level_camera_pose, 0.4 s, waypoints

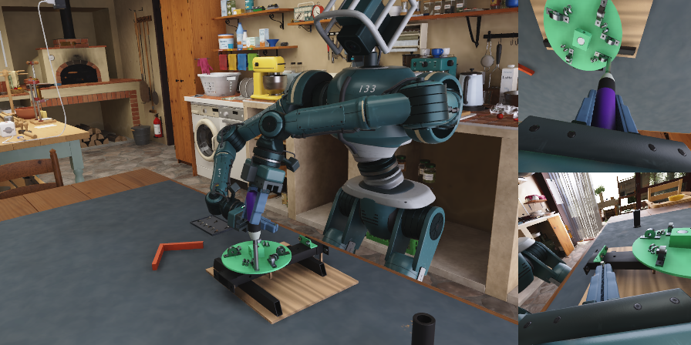R 15 490 1137, 80 19 -57, -58 0 -81, 2. L -35 362 909, -31 94 -16, 45 0 -90, 29. Base. Camera 584, -1 28 96, 100 5 0
R504622534580519443442500419002 L491591477469594484545500410029 B500500500

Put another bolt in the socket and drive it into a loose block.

R504622534580519443442500419000 L491585477469594485544500410000
